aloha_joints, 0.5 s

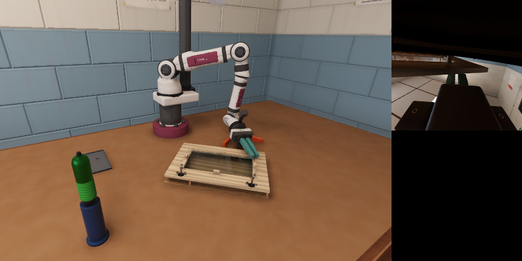R joints -46 69 119 -146 101 -25, 417 122 46, 93 -34 -17, 34 94 -3, 6. Camera 873 -397 426, -78 48 -40, 52 86 2
[-0.811, 1.207, 2.084, -2.541, 1.762, -0.433, 0.08]

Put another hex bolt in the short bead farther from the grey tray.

[-0.808, 1.212, 2.079, -2.546, 1.764, -0.434, 0.26]
